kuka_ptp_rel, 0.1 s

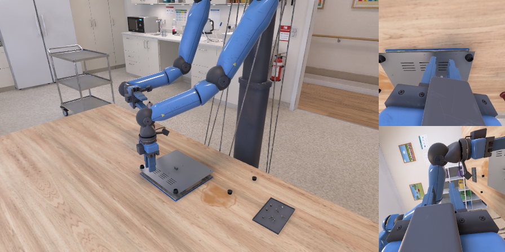R joints 7 12 68 89 -96 -10, 498 -41 298, 0 100 0, 0 0 -100, 32. L joints -13 25 48 0 -74 13, 549 105 75, 0 1 -100, 0 -100 -1, 27. Torso joints 832. Base. Camera 878 940 694, -48 -76 -44, -85 53 0

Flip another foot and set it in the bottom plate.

R: PTP_REL {A1 -0.02, A2 -0.17, A3 0.33, A4 0.01, A5 0.02, A6 0.11}
L: PTP_REL {A1 0.01, A2 -0.25, A3 0.49, A4 0.00, A5 -0.19, A6 -0.01}
SET_base({forward -5.2, left 20.6, turn_left 0.45})
